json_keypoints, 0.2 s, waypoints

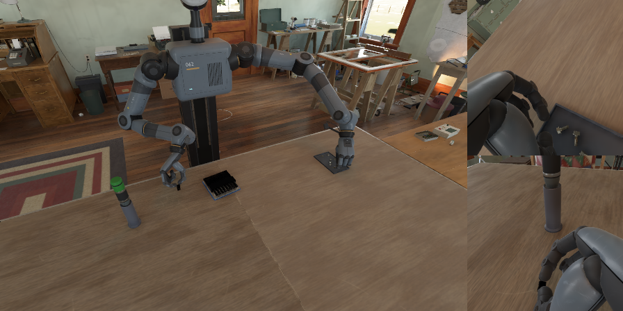R 472 -253 66, 60 16 -79, 13 -99 -11, 1, tips 17 33 108, 25 55 110, 6 45 64, -14 42 56. L 595 481 24, 0 0 -100, -87 49 0, 5, tips 17 -31 108, 25 -61 109, 6 -44 75, -13 -40 67. Base. Camera 1181 -288 722, -74 30 -60, 38 92 -2
{"right": {"points": [400.5, -272.3, 160.3, 470.7, -242.2, 67.1, 473.5, -263.0, 64.8], "thumb": [17.4, 32.5, 107.9], "index": [24.6, 55.1, 109.6], "middle": [5.6, 45.1, 63.7], "ring": [-13.5, 42.4, 56.4]}, "left": {"points": [594.8, 481.2, 143.8, 584.0, 486.7, 23.8, 605.6, 474.5, 23.8], "thumb": [17.1, -31.4, 107.6], "index": [25.3, -61.3, 109.0], "middle": [5.6, -44.0, 74.9], "ring": [-13.1, -40.4, 66.8]}, "base": [0.0, 0.0, 0.000]}

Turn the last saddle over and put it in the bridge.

{"right": {"points": [403.7, -240.1, 141.4, 485.3, -215.8, 56.1, 486.1, -235.8, 53.6], "thumb": [19.0, 37.7, 105.8], "index": [23.6, 50.2, 106.7], "middle": [5.6, 45.2, 63.7], "ring": [-13.4, 42.1, 56.7]}, "left": {"points": [595.1, 481.2, 143.6, 584.4, 486.5, 23.6, 605.6, 474.5, 23.6], "thumb": [17.2, -31.5, 107.6], "index": [25.0, -60.8, 109.2], "middle": [5.6, -44.1, 75.0], "ring": [-13.2, -40.4, 66.9]}, "base": [0.1, -0.1, 0.000]}
